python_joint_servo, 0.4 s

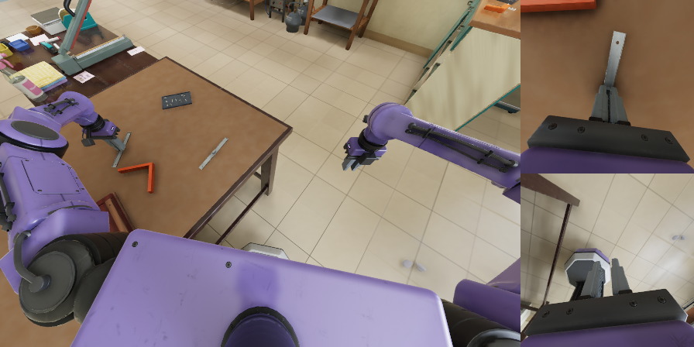R joints 104 56 69 109 -57 -94 -109, 479 -231 112, 0 0 -100, 16 -99 0, 19. L joints 103 59 20 39 -14 -75 -6, 459 696 20, 0 0 -100, -21 98 0, 7. Torso joints 693. Base. Camera 114 12 631, 47 9 -88, 19 -98 0
right.servo_j([1.810, 0.974, 1.212, 1.908, -0.999, -1.647, -1.906])
right.gripper.move(0.019)
left.servo_j([1.796, 1.033, 0.345, 0.680, -0.238, -1.306, -0.103])
left.gripper.move(0.007)
torso.move(0.693)
base.move(0.000, 0.000, 0.000)

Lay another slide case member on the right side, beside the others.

left.servo_j([1.837, 1.040, 0.328, 0.704, -0.257, -1.311, -0.090])
left.gripper.move(0.000)
